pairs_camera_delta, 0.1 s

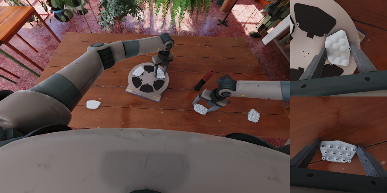R 400 72 735, 0 44 90, 87 44 -22, 102. L 113 -180 788, 0 43 90, 93 -34 16, 65. Base. Camera 708, 0 -43 -90

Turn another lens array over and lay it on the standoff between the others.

R: position x=+1 y=-1 z=-2 grip=-10 | L: grip=+14 | base forward=+0 left=+0 turn_left=+0.0
